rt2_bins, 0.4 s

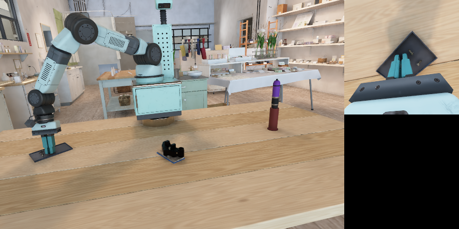R 261 -500 18, 17 -1 -99, -6 -100 0, 8. Camera 1149 -133 392, -94 18 -29, 20 98 -6

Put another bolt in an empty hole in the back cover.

0 130 131 138 127 125 132 240
